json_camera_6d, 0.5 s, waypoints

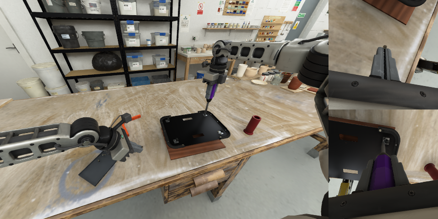R 232 -71 570, -1 82 57, 82 -33 48, 29. L -102 156 447, 50 47 73, 52 51 -69, 2. Base. Head -20 35. Camera 482, 0 -82 -57
{"right": {"position": [0.232, -0.071, 0.570], "rotation": [-0.579, -0.470, 0.666, 0.815, -0.327, 0.478], "gripper": 0.029}, "left": {"position": [-0.102, 0.156, 0.447], "rotation": [0.693, -0.720, -0.018, 0.516, 0.514, -0.685], "gripper": 0.002}, "base": [0.000, 0.000, 0.000], "head": [-0.351, 0.612]}

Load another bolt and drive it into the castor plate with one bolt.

{"right": {"position": [0.233, -0.067, 0.573], "rotation": [-0.579, -0.471, 0.666, 0.815, -0.327, 0.478], "gripper": 0.000}, "left": {"position": [-0.092, 0.153, 0.446], "rotation": [0.638, -0.770, 0.002, 0.573, 0.474, -0.669], "gripper": 0.000}, "base": [0.000, 0.000, 0.000], "head": [-0.349, 0.612]}
